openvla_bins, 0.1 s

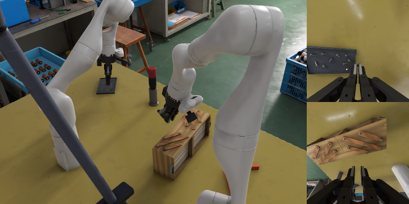R 61 52 1147, -14 59 80, -80 41 -44, 14. L -228 -108 1616, -6 90 43, 13 44 -89, 3. Camera 945, -4 -80 -60

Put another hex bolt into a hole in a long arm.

132 117 136 126 122 124 60 138 133 114 123 140 124 11
